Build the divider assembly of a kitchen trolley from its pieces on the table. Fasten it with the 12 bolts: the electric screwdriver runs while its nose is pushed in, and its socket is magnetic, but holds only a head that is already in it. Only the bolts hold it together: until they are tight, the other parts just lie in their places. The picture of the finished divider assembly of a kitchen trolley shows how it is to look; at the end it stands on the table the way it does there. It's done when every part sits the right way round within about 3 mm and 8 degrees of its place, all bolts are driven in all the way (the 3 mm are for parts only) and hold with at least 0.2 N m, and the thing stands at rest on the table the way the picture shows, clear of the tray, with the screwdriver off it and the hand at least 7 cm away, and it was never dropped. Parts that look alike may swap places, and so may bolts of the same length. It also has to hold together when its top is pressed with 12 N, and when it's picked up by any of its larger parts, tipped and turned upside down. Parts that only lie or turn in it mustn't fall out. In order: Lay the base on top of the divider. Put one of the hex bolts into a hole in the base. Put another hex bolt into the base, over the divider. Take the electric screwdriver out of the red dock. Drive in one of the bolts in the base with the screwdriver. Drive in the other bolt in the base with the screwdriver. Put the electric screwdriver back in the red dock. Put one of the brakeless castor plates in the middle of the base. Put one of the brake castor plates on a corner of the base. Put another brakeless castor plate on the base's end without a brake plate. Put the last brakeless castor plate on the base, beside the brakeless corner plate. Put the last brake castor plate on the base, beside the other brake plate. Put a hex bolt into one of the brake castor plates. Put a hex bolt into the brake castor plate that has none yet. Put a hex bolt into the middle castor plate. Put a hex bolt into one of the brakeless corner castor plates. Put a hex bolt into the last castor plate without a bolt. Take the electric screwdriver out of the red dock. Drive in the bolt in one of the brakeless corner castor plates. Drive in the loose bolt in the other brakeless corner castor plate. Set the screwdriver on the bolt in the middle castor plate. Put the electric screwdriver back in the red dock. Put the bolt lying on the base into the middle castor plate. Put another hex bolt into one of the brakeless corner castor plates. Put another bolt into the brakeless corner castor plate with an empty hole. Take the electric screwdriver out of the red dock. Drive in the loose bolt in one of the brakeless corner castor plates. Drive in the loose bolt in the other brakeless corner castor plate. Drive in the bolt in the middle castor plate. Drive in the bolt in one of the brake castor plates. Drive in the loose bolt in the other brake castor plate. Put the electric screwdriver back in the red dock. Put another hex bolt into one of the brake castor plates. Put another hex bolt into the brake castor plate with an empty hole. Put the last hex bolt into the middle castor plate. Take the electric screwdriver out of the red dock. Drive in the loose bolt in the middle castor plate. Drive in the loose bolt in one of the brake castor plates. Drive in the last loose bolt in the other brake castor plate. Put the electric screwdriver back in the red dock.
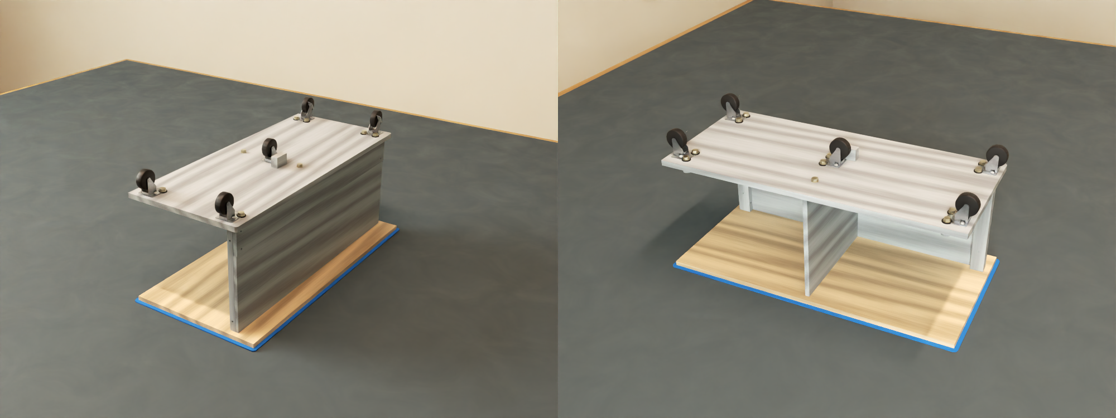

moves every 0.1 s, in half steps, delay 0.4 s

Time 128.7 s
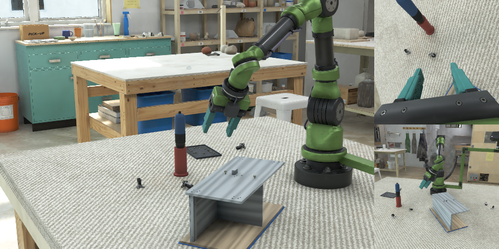C513 R518586609468584544594523525058e591500623

R463540560526500492500e446536450
R471534551519500494500
R480528537513500495500
R487520526510502497500
